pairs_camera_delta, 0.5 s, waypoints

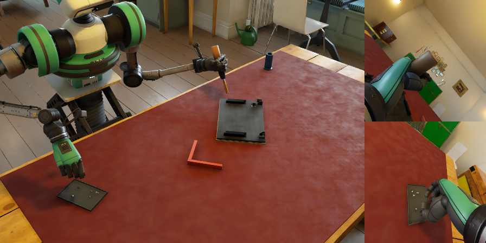R -353 181 1280, 7 81 59, 55 46 -70, 6, tips 17 32 107, 18 62 108, 6 43 74, -10 41 66, -21 39 60. L 156 -257 1639, -10 32 -94, -95 26 19, 0, tips 14 -48 121, 23 -43 123, 5 -46 123, -9 -34 65, -21 -36 66. Base. Camera 1720, 0 -82 -58

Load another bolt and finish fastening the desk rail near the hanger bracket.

R: position x=-13 y=+16 z=+17 rotation rx=+2.9 ry=+29.8 rz=+13.8 grip=-1 thumb thumb_x=+0 thumb_y=+0 thumb_z=+0 index index_x=+0 index_y=+0 index_z=+0 middle middle_x=+0 middle_y=+0 middle_z=+0 ring ring_x=+0 ring_y=+0 ring_z=+0 little little_x=+0 little_y=+0 little_z=+0 | L: position x=+0 y=+0 z=-1 rotation rx=+0.3 ry=+0.1 rz=-0.1 thumb thumb_x=-1 thumb_y=-18 thumb_z=-9 index index_x=-6 index_y=+11 index_z=-6 middle middle_x=+0 middle_y=+12 middle_z=-8 ring ring_x=+0 ring_y=-3 ring_z=-5 little little_x=+0 little_y=-4 little_z=-7 | base forward=+0 left=+0 turn_left=+0.0
